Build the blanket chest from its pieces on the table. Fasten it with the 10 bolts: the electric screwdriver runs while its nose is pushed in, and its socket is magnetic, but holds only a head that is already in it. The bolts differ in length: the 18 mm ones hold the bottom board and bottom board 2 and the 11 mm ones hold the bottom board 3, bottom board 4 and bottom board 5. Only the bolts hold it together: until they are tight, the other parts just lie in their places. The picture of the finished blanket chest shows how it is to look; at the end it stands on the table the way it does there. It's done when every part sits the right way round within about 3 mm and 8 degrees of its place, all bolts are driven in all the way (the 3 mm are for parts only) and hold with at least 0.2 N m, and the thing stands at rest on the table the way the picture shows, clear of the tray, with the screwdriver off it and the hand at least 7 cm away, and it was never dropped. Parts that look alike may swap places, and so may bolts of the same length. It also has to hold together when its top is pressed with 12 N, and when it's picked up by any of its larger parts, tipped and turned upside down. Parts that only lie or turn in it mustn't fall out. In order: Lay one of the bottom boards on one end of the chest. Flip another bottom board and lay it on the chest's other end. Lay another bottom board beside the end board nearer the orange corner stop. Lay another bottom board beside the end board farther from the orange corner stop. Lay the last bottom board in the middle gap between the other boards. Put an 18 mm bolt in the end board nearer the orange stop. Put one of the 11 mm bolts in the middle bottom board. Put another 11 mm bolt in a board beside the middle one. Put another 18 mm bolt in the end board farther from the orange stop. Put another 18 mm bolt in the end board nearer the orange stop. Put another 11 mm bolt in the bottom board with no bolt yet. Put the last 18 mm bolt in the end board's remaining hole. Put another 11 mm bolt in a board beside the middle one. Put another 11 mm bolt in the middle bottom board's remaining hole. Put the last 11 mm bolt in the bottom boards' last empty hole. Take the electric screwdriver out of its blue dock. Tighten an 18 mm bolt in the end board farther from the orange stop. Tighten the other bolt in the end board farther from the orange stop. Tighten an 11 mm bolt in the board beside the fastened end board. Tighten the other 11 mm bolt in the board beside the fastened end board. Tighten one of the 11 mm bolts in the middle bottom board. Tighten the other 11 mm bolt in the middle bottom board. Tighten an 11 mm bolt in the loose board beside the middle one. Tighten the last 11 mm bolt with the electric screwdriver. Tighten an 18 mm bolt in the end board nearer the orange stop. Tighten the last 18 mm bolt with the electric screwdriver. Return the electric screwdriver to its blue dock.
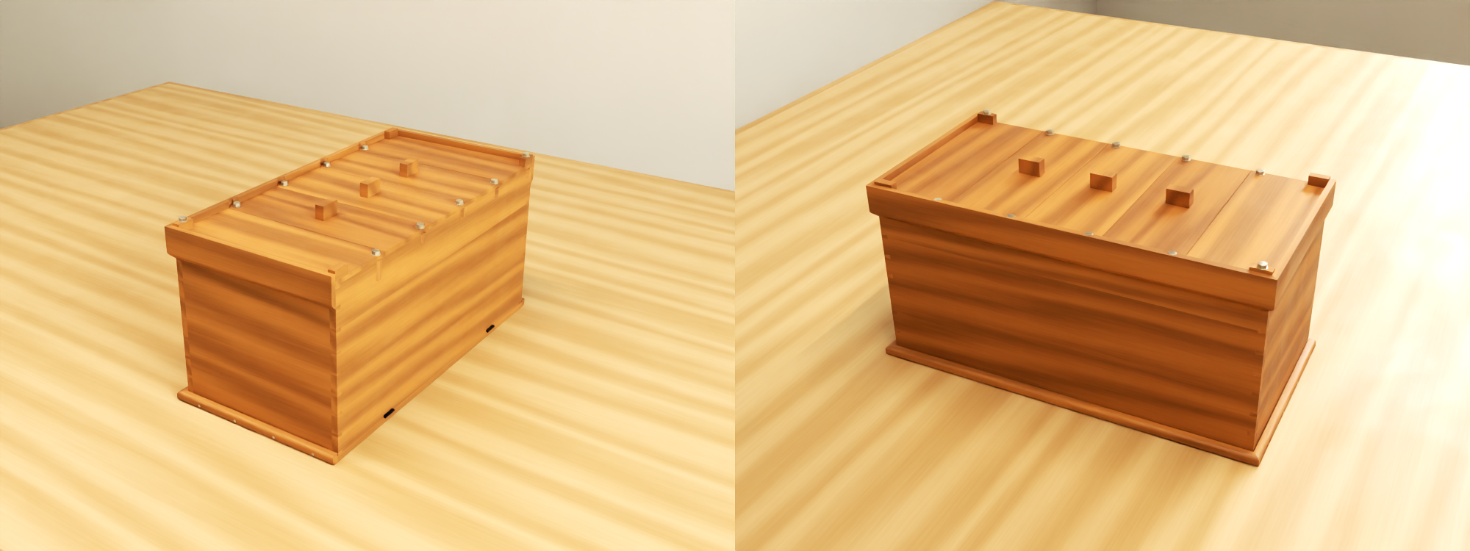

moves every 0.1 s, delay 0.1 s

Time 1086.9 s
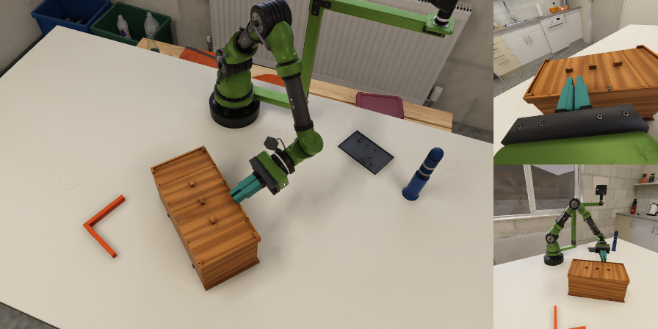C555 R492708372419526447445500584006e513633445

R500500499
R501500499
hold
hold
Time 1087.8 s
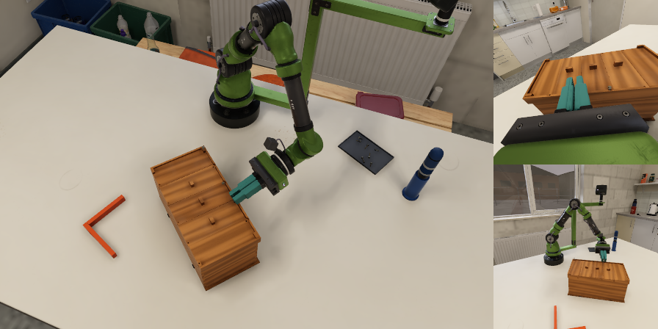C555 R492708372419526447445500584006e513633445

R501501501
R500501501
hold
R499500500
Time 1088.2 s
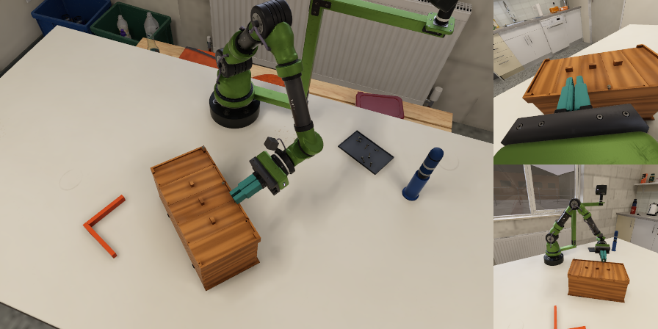C555 R492708373419526447445500584006e513633445

Re496500498
R500501499
hold
hold
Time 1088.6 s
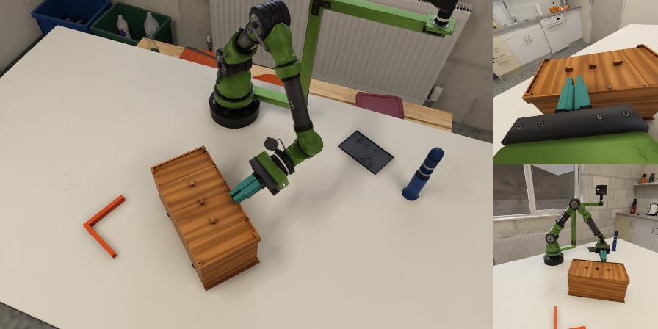C555 R492708372419526447445500584006e513633445

hold
R500500500500500500515
R500500501500500500514
hold
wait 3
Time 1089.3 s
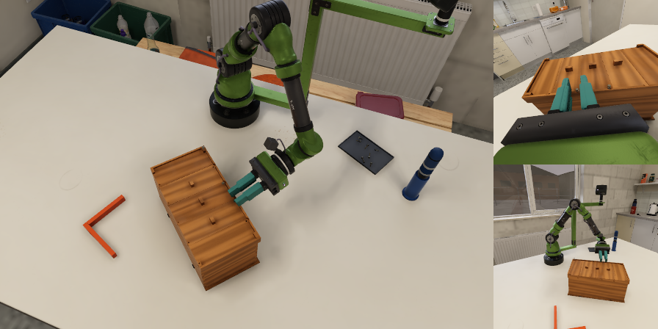C555 R492708373419526447445500584020e513633445

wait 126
R500498500
R501496500
R502494500499500499500
R506494500498501496500
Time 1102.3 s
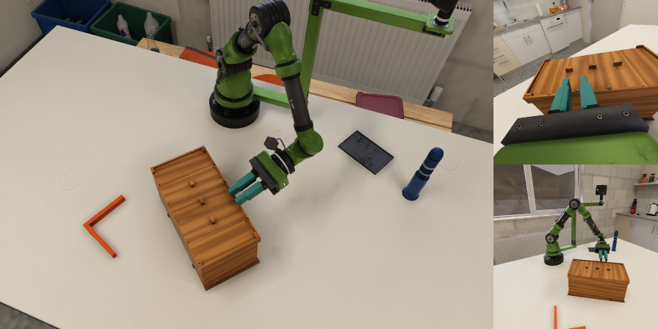C555 R492707373419526447445500584020e512633445

R515497501496502491500
R525502501494504487490
R536508503492507481500
R545514505491509477500
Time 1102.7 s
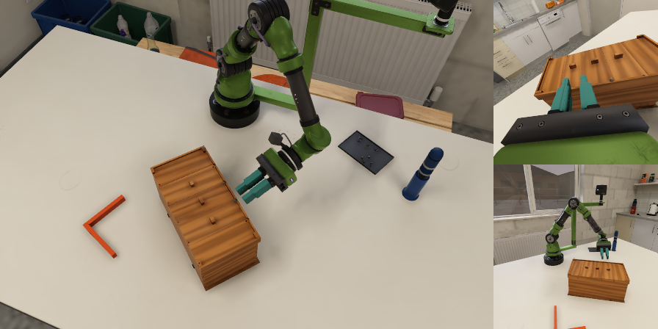C555 R499706373421533448449511585020e512632447

R549517509490510475500
R550517511490511474500
R549517513490513474500
R548517515491515474500
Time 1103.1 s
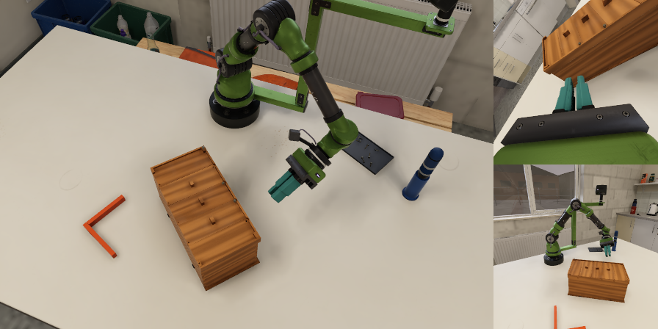C555 R520713377430554453472539588010e515634445

R548517516493516475500
R549516518494517476500
R548516521494518476500
R547516523495519476500
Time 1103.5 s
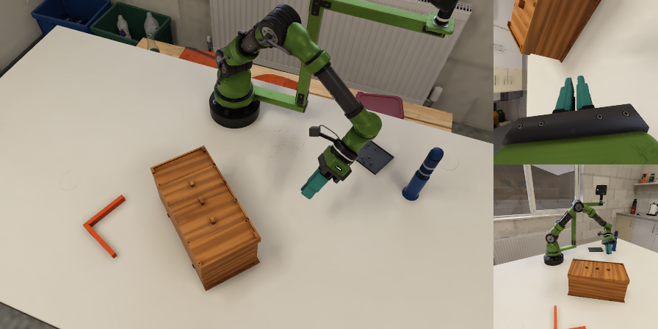C555 R541720384444573462512553584010e519637443

R545516525496520477500
R543516528498521478500
R543515530499522478500e503505495
R542515532500522479500
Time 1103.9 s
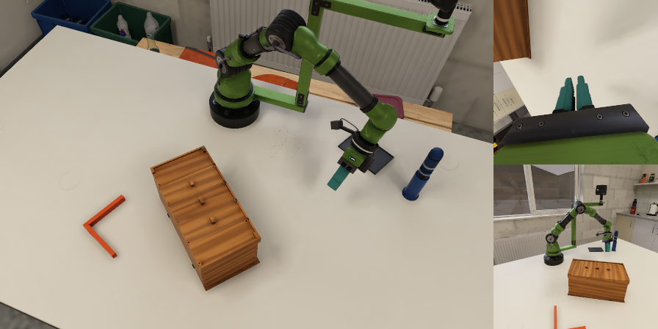C555 R561727396462588471554546571010e522639442

R540514533501523480500
R539514535502524481500
R536515537504524482500
R532516537505522483500
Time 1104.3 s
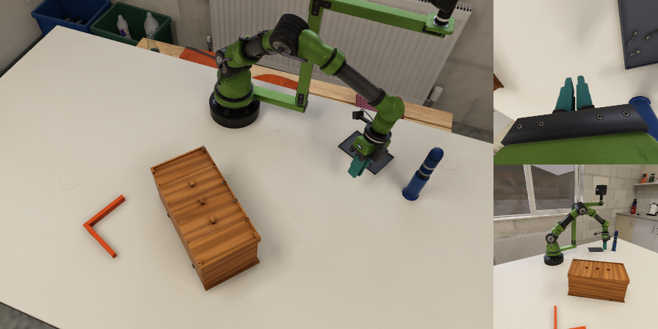C555 R579734411482597483586524546010e524641441

R526516532504518486500
R519514525503514490500e501506494
R510511518503508494500
R504508510502504497500e499505494
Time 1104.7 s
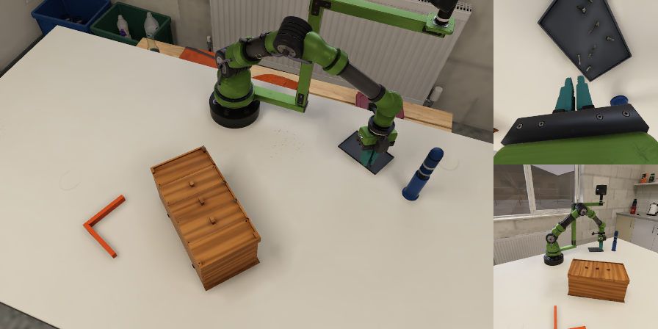C555 R591741425499600491598503520010e526643440

R502504504
hold
hold
hold
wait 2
